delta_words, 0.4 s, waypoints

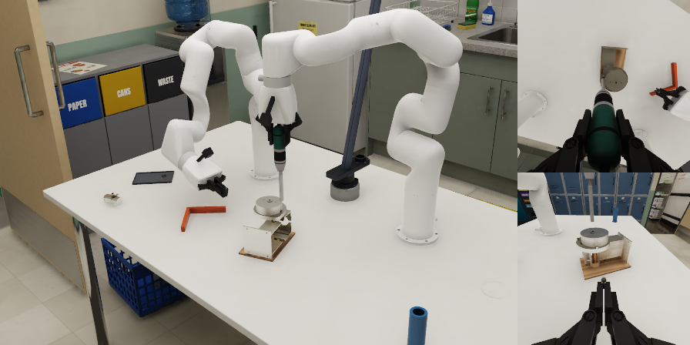R -158 838 1688, 66 28 -69, -72 -1 -69, 2. L 29 608 1542, 0 100 0, -93 0 38, 33. Camera 953, -2 42 91, 100 5 0

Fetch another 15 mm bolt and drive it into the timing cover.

R right 30 down 2 near 33 tipnear 3 cw 1 tipright 3 close 1 L up 1 close 33
